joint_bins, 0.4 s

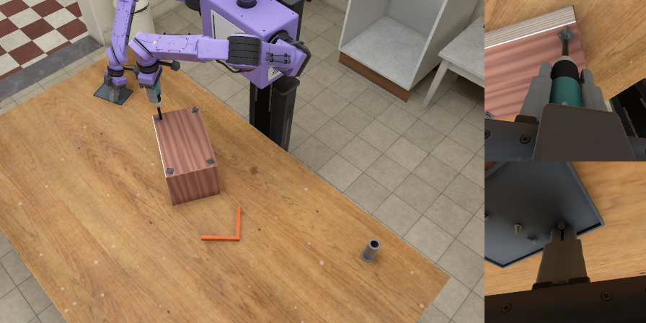R joints 105 77 37 109 -107 -43 56, 461 -400 779, 35 1 -94, -3 100 0, 2. L joints 129 8 63 92 -25 -87 41, 448 -29 1065, 0 0 -100, -79 -61 -1, 31. Torso joints 766. Base. Camera 929 951 2122, -39 -44 -81, -74 67 0

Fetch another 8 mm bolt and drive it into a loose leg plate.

144 141 134 137 176 116 132 0 132 129 129 128 133 124 129 0 128 128 128 128
